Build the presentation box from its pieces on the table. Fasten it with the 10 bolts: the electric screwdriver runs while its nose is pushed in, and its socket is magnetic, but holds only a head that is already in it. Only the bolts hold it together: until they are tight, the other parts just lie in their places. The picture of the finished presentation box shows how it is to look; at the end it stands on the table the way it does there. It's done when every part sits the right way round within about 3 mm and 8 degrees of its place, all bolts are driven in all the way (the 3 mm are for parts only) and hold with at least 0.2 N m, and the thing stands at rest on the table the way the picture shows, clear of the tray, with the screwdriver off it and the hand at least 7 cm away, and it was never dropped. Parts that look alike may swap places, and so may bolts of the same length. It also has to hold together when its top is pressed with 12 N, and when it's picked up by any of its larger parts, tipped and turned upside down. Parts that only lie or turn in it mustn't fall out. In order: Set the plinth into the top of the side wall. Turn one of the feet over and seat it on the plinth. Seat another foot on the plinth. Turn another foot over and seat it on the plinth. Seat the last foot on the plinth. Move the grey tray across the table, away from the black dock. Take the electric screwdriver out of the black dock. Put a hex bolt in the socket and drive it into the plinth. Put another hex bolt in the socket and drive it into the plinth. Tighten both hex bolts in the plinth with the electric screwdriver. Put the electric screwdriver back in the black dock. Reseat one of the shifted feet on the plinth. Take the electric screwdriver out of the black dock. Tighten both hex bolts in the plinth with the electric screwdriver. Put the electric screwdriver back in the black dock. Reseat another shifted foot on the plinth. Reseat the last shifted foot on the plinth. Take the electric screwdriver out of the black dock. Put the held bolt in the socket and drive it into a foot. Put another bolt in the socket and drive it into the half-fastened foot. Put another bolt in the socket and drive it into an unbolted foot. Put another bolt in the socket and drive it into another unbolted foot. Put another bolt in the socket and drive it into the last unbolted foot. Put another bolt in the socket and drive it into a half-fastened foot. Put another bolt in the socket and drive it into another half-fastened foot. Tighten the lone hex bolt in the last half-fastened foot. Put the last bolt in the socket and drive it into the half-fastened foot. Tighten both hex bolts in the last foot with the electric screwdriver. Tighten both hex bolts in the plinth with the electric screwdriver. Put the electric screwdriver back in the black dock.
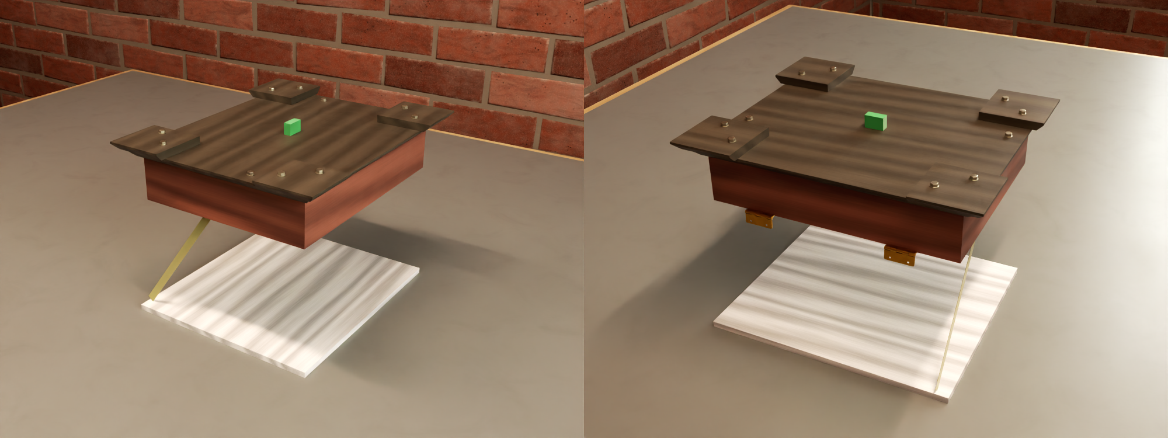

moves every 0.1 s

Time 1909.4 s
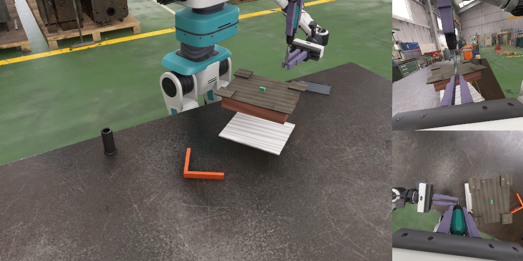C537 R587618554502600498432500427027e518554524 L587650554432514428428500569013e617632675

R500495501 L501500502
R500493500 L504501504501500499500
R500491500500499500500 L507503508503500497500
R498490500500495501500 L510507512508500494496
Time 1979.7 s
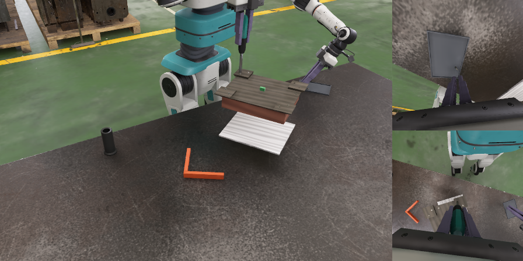C537 R542624548499600502581500559027e481567504 L624694601450586505489499401008e626618663

hold
hold
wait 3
R501500500
R502501500
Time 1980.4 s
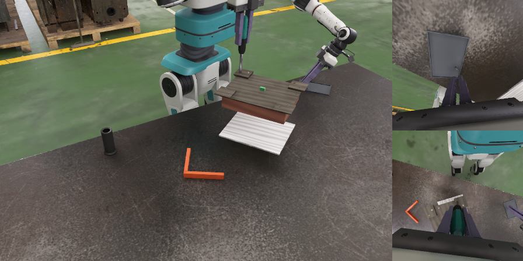C537 R542624547499600502581500559027e481567504 L624694601450586505489499401008e626618663

R502502500500496500500
R501501500500487500500
R500502500500479500500
R500502500500475500500
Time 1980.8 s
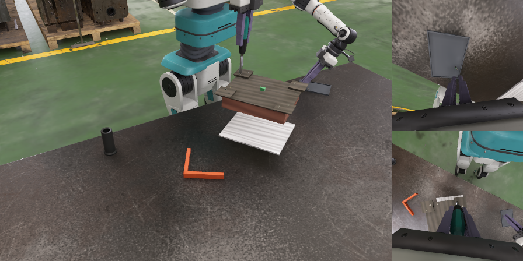C537 R542625547498600502565500576027e482568504 L624694601450586505489499401008e626618663

R499502500500475500500e501502499
R499502499500475500500
R499502499500475500500
R500502498500475500500
